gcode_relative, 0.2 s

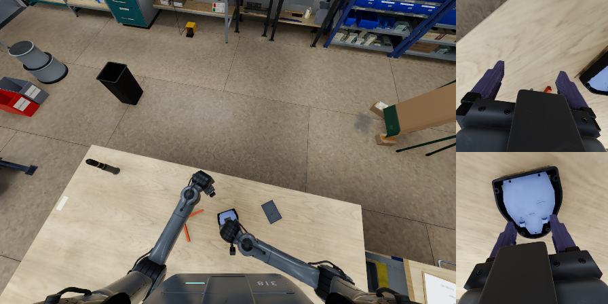R 142 -10 78, 0 0 -100, 30 -95 0, 61. L 341 113 99, 0 0 -100, -80 -60 0, 94. Base. Head 0 69. Camera 216 0 970, 36 0 -93, 0 -100 0

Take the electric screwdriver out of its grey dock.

T1 G91 G1 X0.8 Y0.2 Z3.4
